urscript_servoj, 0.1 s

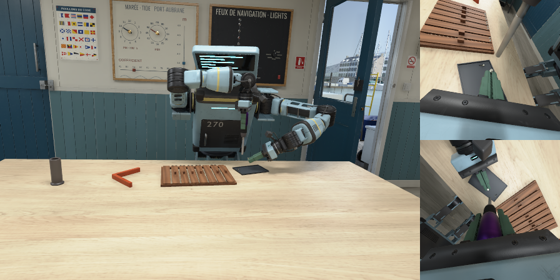R joints 145 7 -89 98 112 -90 23, 409 46 973, 0 0 -100, 93 -37 0, 34. L joints 118 53 -105 112 140 -42 107, 422 89 811, -22 -82 -53, -98 20 10, 2. Torso joints 309. Base. Camera 1620 -242 1194, -97 11 -23, 10 99 4
servoj([2.5352, 0.1210, -1.5544, 1.7141, 1.9555, -1.5733, 0.4078]) # right
rq_move(176) # right
servoj([2.0604, 0.9304, -1.8340, 1.9615, 2.4408, -0.7407, 1.8721]) # left
rq_move(251) # left
set_torso([0.309])
set_base([0.000, 0.000, 0.0000])

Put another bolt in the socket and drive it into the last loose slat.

servoj([2.5250, 0.1206, -1.5624, 1.7252, 1.9443, -1.5610, 0.4155]) # right
rq_move(255) # right
servoj([2.0784, 0.8827, -1.8791, 1.9645, 2.4760, -0.6651, 1.9652]) # left
rq_move(255) # left
set_torso([0.310])
